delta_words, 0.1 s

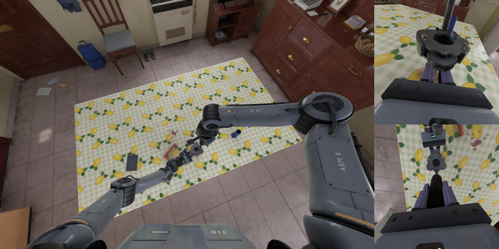R 91 698 173, 0 100 0, -63 0 78, 31. L 66 933 156, 79 28 55, 57 0 -82, 15. Base. Head 0 69. Camera 984, 0 93 36, 100 0 0

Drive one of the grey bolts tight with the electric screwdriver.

R right 1 down 6 near 1 tipaway 0 close 31 L down 3 tipaway 0 close 15 B500500500 E499500
